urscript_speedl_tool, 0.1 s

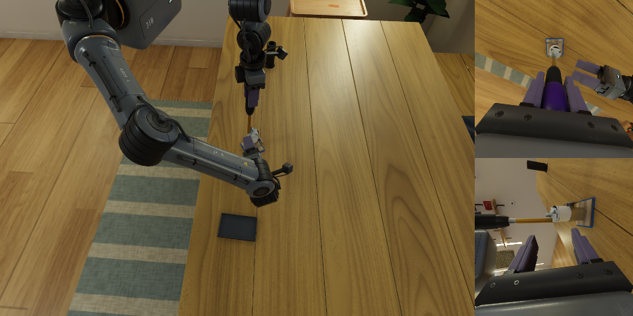R 42 808 614, -13 31 94, 31 92 -26, 60. L 40 669 697, 0 100 0, 24 0 -97, 35. Base. Camera 918, 0 81 58, 100 0 0

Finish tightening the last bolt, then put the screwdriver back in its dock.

speedl(in_tool([0.000, 0.000, 0.000, 0.00, 0.00, 0.00]), a=5) # right
rq_move(93) # right
speedl(in_tool([0.000, -0.001, 0.011, 0.00, 0.00, 0.00]), a=5) # left
rq_move(187) # left
set_base([0.000, 0.000, 0.00])
